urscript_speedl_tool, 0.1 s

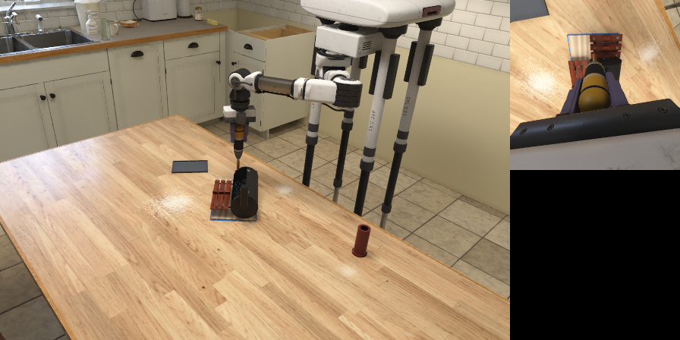R -34 681 1413, -1 100 0, 98 1 20, 36. Base. Camera 891, 2 50 87, 100 -4 0

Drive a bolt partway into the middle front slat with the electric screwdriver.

speedl(in_tool([0.002, 0.005, -0.006, 0.00, 0.00, 0.00]), a=5)
rq_move(255)
set_base([0.000, 0.000, 0.00])
